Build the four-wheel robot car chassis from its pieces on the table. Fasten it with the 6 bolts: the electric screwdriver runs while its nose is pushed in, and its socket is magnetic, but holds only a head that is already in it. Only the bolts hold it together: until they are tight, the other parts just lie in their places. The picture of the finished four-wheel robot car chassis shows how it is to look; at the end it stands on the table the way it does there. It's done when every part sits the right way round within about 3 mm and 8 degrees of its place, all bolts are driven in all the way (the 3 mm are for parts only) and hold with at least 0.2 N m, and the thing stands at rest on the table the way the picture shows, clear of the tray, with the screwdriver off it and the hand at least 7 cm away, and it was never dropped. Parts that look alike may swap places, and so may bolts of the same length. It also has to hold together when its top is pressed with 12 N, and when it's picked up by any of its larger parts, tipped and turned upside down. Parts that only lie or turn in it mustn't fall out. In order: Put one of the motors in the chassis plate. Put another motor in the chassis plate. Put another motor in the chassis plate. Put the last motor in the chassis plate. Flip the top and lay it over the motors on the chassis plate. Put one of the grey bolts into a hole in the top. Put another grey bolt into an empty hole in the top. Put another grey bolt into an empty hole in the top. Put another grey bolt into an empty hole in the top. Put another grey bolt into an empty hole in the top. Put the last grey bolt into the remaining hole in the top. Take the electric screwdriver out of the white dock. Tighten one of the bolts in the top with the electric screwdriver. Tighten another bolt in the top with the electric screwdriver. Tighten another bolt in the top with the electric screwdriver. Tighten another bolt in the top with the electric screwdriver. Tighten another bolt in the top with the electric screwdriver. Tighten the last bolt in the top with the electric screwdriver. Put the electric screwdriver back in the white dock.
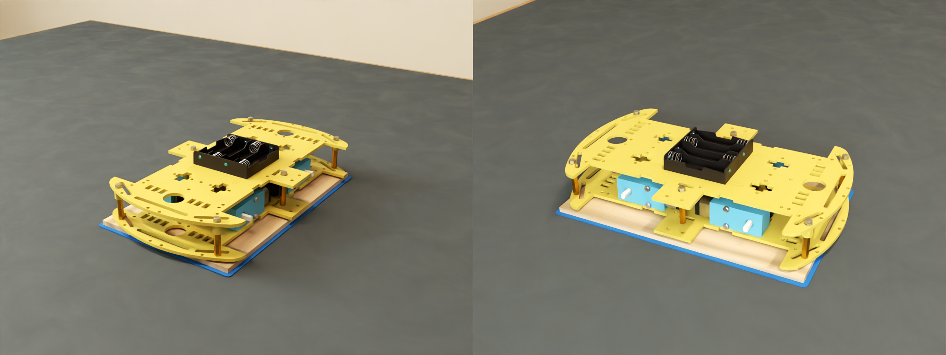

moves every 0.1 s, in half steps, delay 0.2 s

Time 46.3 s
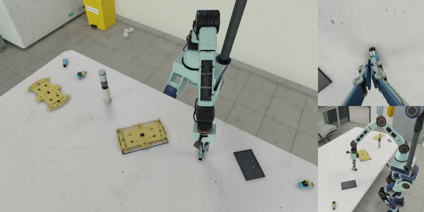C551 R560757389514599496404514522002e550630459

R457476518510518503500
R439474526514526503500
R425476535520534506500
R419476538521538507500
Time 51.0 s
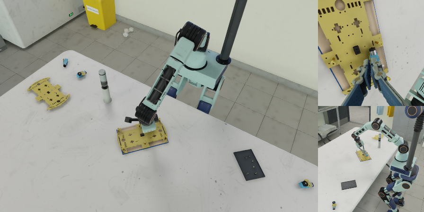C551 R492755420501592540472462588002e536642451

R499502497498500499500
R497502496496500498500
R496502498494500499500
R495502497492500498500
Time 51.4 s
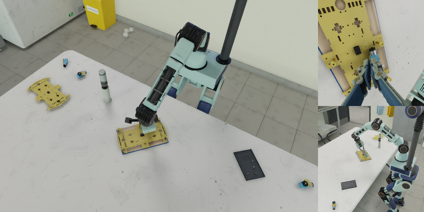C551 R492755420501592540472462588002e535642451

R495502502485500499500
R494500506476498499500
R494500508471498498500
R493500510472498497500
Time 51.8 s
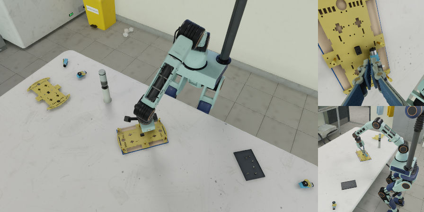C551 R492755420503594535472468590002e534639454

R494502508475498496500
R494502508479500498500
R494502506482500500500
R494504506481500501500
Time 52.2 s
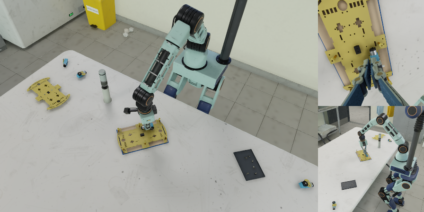C551 R492755423506599513470490595002e532628466

R498504504487500507500
R502504501493500510500
R500504500498500508500
hold
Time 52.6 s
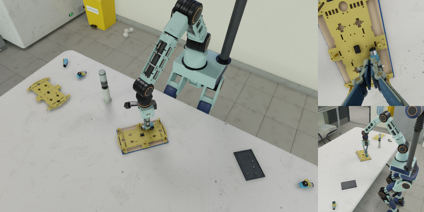C551 R492755424503600502470499595002e533624471

hold
R497502501
hold
hold
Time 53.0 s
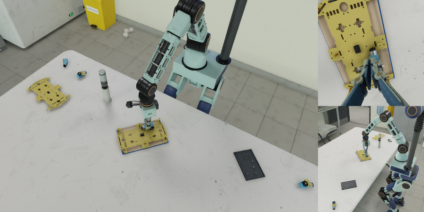C551 R492755424502600501470499595002e533624471

hold
hold
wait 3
R498500499499500502506
R500500500
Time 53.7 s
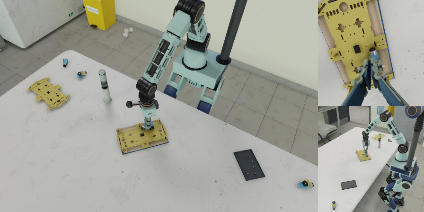C551 R492755424501600501470499595002e533624471

R500500500500500500514
R500500500500500500504
hold
R500500500
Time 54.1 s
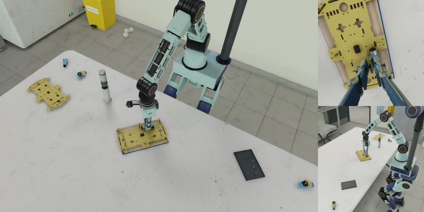C551 R492755424501600501470499595016e534624471

hold
R500500500500500500503
R500500500
hold
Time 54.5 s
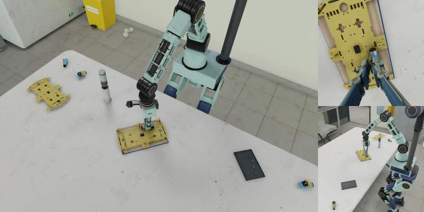C551 R492755424501600501470499595014e534624471

hold
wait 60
R500498500
R500494500
R500484500
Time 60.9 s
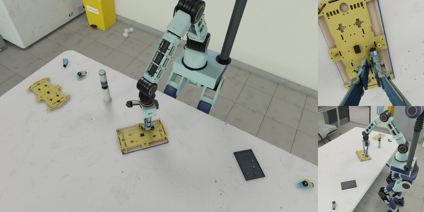C551 R492755424501600501470499595013e534624471

R503474499
R511470497500496500540
R525470491497494501540
R546476486496490500540
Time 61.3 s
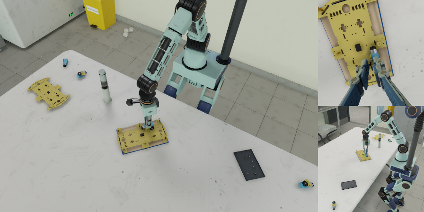C551 R493750424501600501469500595016e536621474

R565484480495486502540
R581494475492482503531
R592498472490480502500
R595498471490478502500
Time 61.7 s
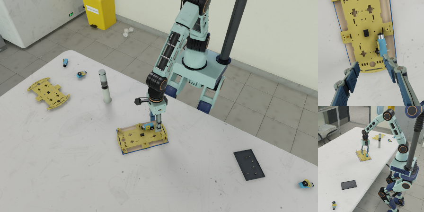C551 R506746419500600496460504591073e542617478

R595500471491478504500
R595500471491478504500
R595500471490478502500
R595500471489478503500
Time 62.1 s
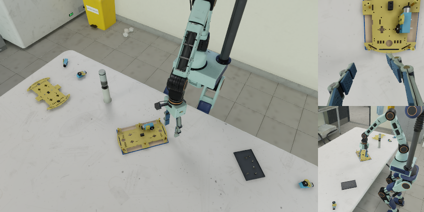C551 R527746413498599488445508583075e550615480

R597500470491480504500
R597502470491480504500
R596502469490478506500
R595502471490478506500
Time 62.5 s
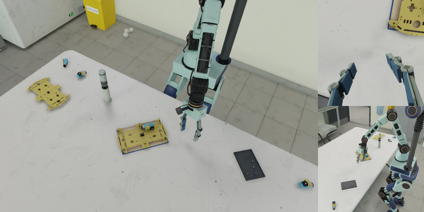C551 R548746406497598481432512572076e558614480

R596500469490480506500
R594500468490480506500
R596502469490480506500
R593502470490480506500
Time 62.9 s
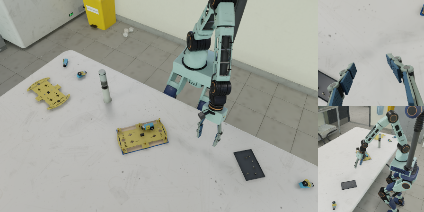C551 R569747399495596473421512559076e568616479

R595500471492478507500
R595500471491480509500
R597500470491480509500
R596500469491480509500
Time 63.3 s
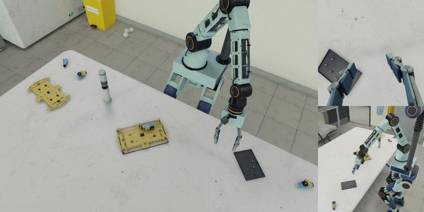C551 R590747392494594466412511546076e580619477

R598500468490480511500
R596502469490480511500
R597502470490480511500
R593500470491480509500
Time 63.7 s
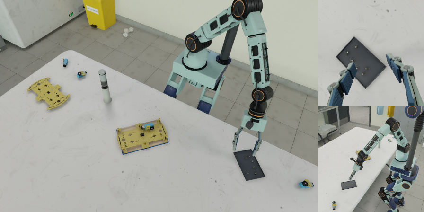C551 R612747385492591459405506531076e594625476

R597500470490480511500
R593500470490482511500
R593500470490482511500
R593500470490480511500
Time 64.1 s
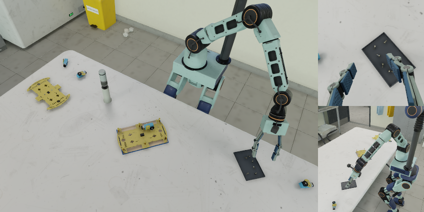C551 R633747379491587452401499517076e606634475

R596500469491480513500
R596500469491482513500
R595502471491482513500
R589502472492482511500
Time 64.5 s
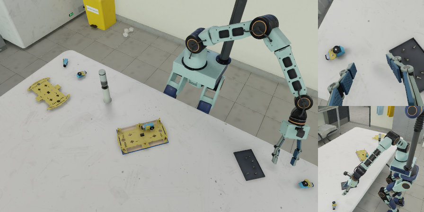C551 R654747372490583446401490503076e617646473

R586504471492484511500
R570508469491486509500
R552514473494490506500
R530512477496494503500
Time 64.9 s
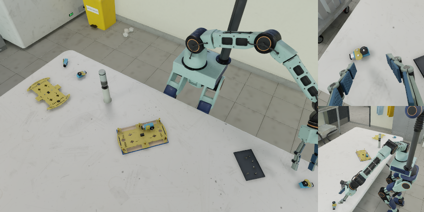C551 R670748366489580441402481493076e623658470

R514512482497496501500
R505508491
hold
hold
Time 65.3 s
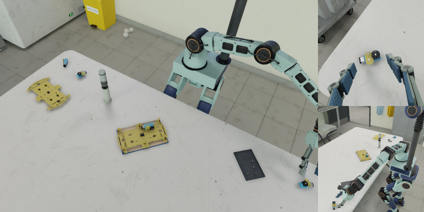C551 R676751362489578439403478490076e626670466

hold
hold
hold
hold
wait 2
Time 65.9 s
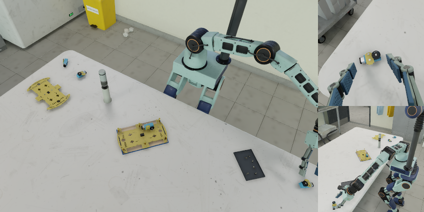C551 R676751362489578438403479490076e626670466

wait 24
R502504496
R502510492
R501520485497500501500
R499530477
R498532474498498499500
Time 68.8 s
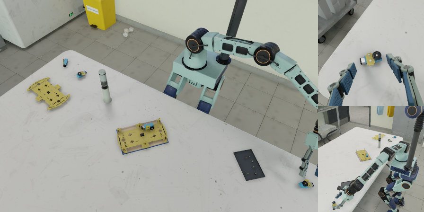C551 R676753360489578438403478490076e626673465

R497532476
R499522484
R501514489
R501504494
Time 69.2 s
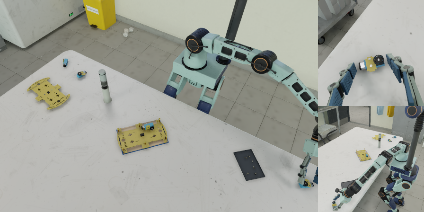C551 R676759355490577437403479489076e625682462

hold
R500500500500500500476
hold
hold
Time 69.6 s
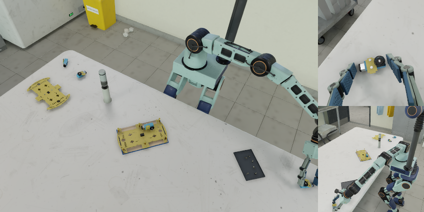C551 R676760355490577437403479489075e625683461

hold
hold
hold
hold
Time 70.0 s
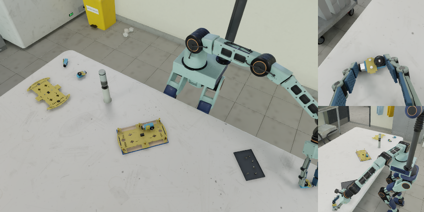C551 R676760355490577437403479489064e625683461

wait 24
R498494499
R496488500
R480484503503498504500
R465482506508496506500
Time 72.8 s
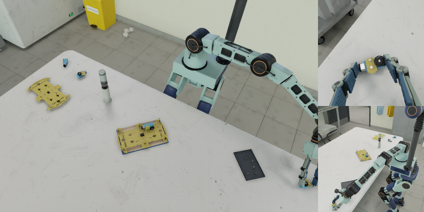C551 R676759354490577437403479489063e625682461

R442482508513494509500
R423486509518492514500
R408490512521490516500
R401492516525490518500
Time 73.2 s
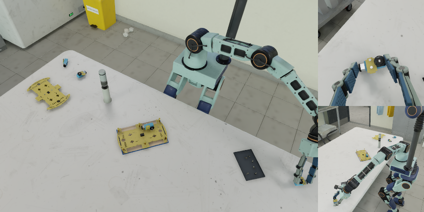C551 R664755356487581443405473482063e620669460

R399492515525490518500
R398494514525488518500
R399494515524488515500
R401494516525488513500
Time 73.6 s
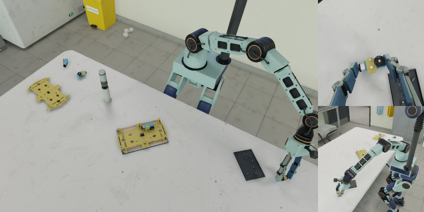C551 R642754359481588457412466468063e609657457

R399494515527488514500
R398496514527488514500
R399500512526486511500
R398502514526486511500
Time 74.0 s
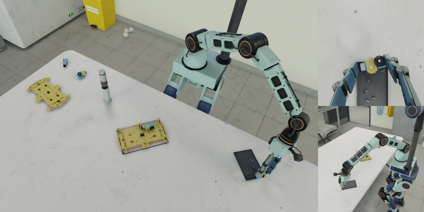C551 R620753363476593472419465454063e598651453

R399504515526486511500
R402504514525486509500
R398504514525486509500
R402504514526488507500
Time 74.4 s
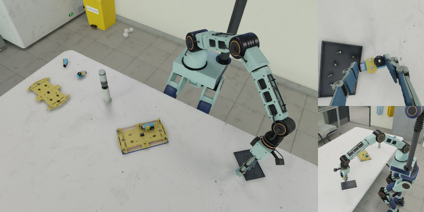C551 R598753366471595487428470438063e586649448

R405506513528488508500
R400508513528486508500
R399508515527486505500
R401506516527486505500
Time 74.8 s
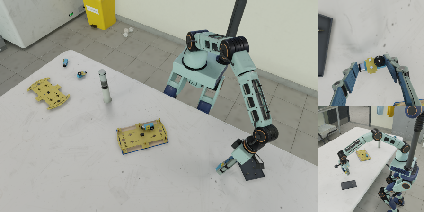C551 R577755369467594503436480426063e576652444

R405508513525486504500
R414512513523488503500
R426514511520492501500
R447516506515494501500
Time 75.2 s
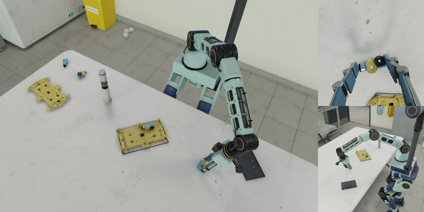C551 R556757372464592517444494417063e566657439

R469516504508496502500
R487516502504498502500
R495512502
R498506499
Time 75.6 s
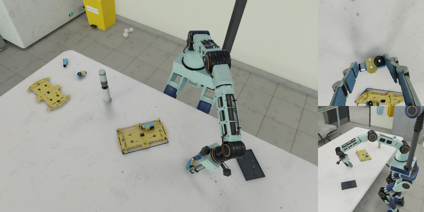C551 R548760373463590524447501415063e563662437

hold
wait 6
R501500498500498500506
hold
R500502500500500500514
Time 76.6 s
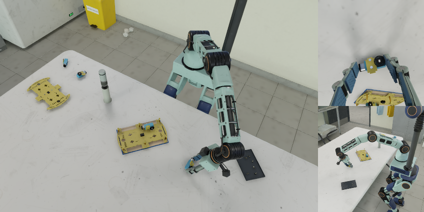C551 R548761373463590523447501415064e563662437

R500502500498500499503
hold
R500498500500500500496
R500500500500500500510
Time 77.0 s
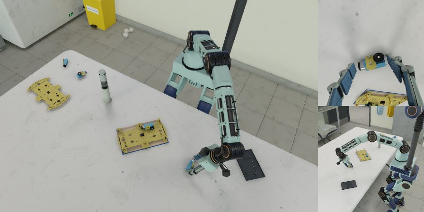C551 R548761373463590523447500415066e563662437

R500500500
hold
hold
hold
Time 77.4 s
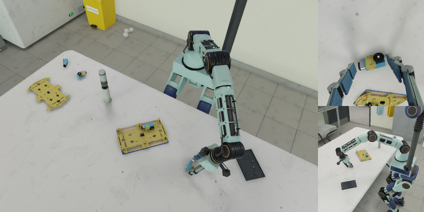C551 R548761373463590523447500415076e563661437

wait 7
R501498498
R504494497
R506484497
R509474496
R510466494500502500500
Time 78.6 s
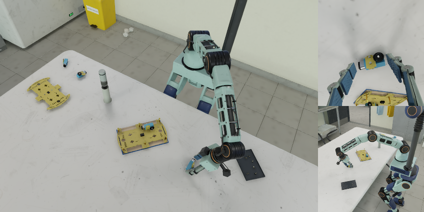C551 R548760373463590523447500415076e563661437

R510462494498506499500
R507464495494514499460
R504470497488522498460
R500480500482530495460
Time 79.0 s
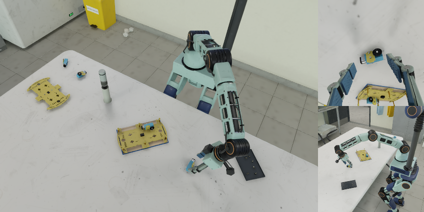C551 R550752371465591522443498418072e564659438

R496492503480540494472
R494498503479546493500
R494498503478546491500
R493496505478546491500
